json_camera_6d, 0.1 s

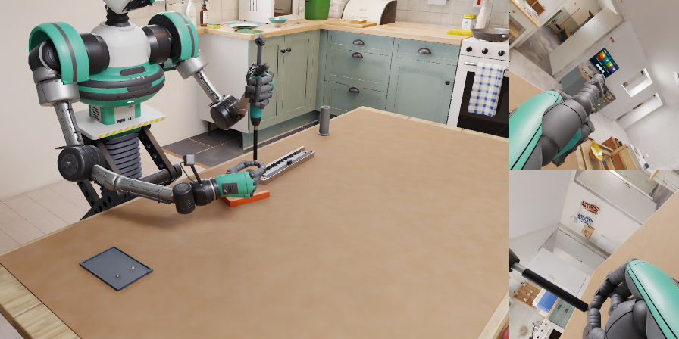R 6 -19 1286, 49 -50 72, 87 18 -47, 0, tips 18 40 107, 19 52 108, 7 45 63, -10 43 56, -22 41 51. L -36 -201 1150, -67 26 -70, -75 -27 61, 0, tips 65 -96 79, 21 -45 80, 5 -43 81, -11 -36 77, -29 -50 77. Base. Camera 658, 1 -91 -41
{"right": {"position": [0.006, -0.019, 1.286], "rotation": [-0.105, -0.850, -0.516, 0.868, 0.175, -0.465], "gripper": 0.000, "thumb": [0.018, 0.040, 0.107], "index": [0.019, 0.052, 0.108], "middle": [0.007, 0.045, 0.063], "ring": [-0.010, 0.043, 0.056], "little": [-0.022, 0.041, 0.051]}, "left": {"position": [-0.036, -0.201, 1.150], "rotation": [0.027, -0.926, -0.377, -0.745, -0.270, 0.610], "gripper": 0.000, "thumb": [0.065, -0.096, 0.079], "index": [0.021, -0.045, 0.080], "middle": [0.005, -0.043, 0.081], "ring": [-0.011, -0.036, 0.077], "little": [-0.029, -0.050, 0.077]}, "base": [0.000, 0.000, 0.000]}

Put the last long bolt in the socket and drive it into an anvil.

{"right": {"position": [0.006, -0.021, 1.286], "rotation": [-0.105, -0.849, -0.517, 0.866, 0.177, -0.467], "gripper": 0.000, "thumb": [0.022, 0.058, 0.093], "index": [0.022, 0.038, 0.099], "middle": [0.007, 0.044, 0.063], "ring": [-0.010, 0.043, 0.056], "little": [-0.021, 0.042, 0.052]}, "left": {"position": [-0.036, -0.202, 1.150], "rotation": [0.023, -0.924, -0.381, -0.746, -0.269, 0.610], "gripper": 0.000, "thumb": [0.064, -0.096, 0.080], "index": [0.022, -0.046, 0.078], "middle": [0.005, -0.044, 0.077], "ring": [-0.011, -0.038, 0.073], "little": [-0.029, -0.050, 0.077]}, "base": [0.000, 0.000, 0.000]}
